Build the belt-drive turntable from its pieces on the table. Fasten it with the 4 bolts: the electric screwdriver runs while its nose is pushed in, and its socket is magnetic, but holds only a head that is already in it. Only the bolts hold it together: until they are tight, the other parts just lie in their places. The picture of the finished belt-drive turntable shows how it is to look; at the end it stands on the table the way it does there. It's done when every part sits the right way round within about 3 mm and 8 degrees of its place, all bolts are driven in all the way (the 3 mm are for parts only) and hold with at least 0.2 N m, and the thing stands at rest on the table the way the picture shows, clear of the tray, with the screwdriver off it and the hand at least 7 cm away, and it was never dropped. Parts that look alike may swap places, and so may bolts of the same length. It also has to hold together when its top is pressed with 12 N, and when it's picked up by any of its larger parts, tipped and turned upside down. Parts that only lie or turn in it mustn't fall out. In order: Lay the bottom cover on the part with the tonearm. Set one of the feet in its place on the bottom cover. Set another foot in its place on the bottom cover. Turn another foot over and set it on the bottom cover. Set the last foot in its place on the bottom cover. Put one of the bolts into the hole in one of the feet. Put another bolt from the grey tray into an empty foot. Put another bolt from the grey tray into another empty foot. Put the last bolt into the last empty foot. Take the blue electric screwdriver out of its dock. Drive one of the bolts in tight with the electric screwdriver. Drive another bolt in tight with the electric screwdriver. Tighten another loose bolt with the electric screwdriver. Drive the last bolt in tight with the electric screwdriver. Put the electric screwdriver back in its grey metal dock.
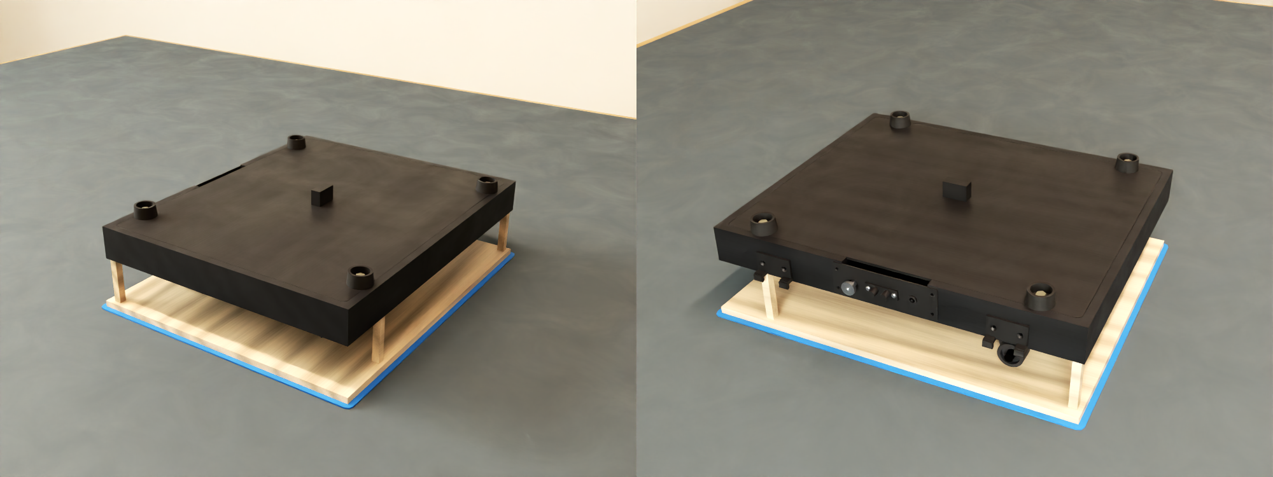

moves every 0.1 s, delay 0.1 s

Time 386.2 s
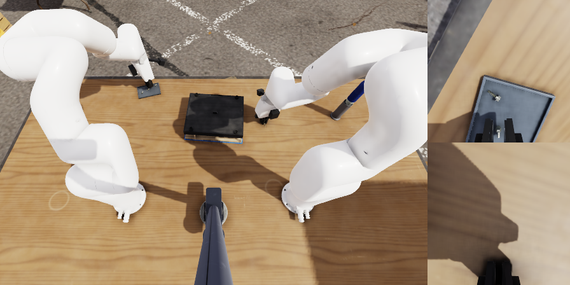C563 R558695377500600500596500529006e577559309 L417689428500600500554500416011e414574337 E500563

R500484503501499500500
R500474506503497501500
R500464510506494502500
R501459513508491503500
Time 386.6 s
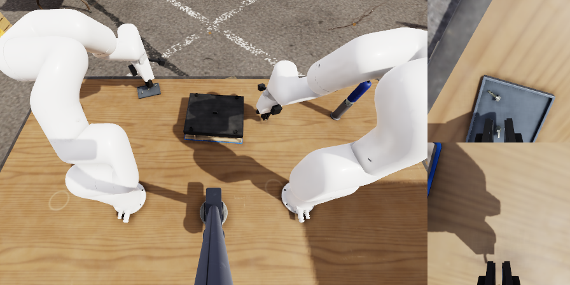C563 R558686379499600504595500532006e578558303 L417689428500600500554500416011e414574337 E500563

R500456517510488505500
R498455519512485507500
R495452522514483508500
R494453523515481510500
